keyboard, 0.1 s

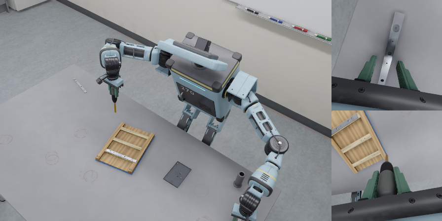R -214 1165 1302, 0 100 0, -81 0 59, 31. L 466 1438 696, 0 100 0, -94 0 34, 44. Base. Camera 2212, 5 70 71, 100 -7 0

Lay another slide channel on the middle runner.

R> x31 L> x40
